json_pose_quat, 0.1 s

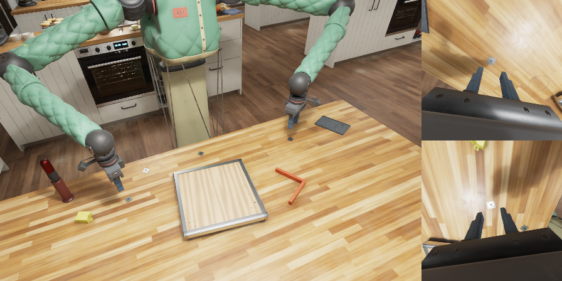R 638 -495 96, 0 0 -100, -97 -25 0, 38. L 601 313 96, 0 1 -100, 46 -89 -1, 38. Base. Camera 1390 -357 821, -74 24 -63, 36 93 -7
{"right": {"position": [0.638, -0.495, 0.096], "rotation": [0.002, 0.790, -0.613, 0.001], "gripper": 0.038}, "left": {"position": [0.601, 0.313, 0.096], "rotation": [0.003, -0.972, -0.235, -0.001], "gripper": 0.038}, "base": [0.000, 0.000, 0.000]}

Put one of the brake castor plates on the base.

{"right": {"position": [0.637, -0.495, 0.096], "gripper": 0.012}, "left": {"position": [0.601, 0.314, 0.096]}}
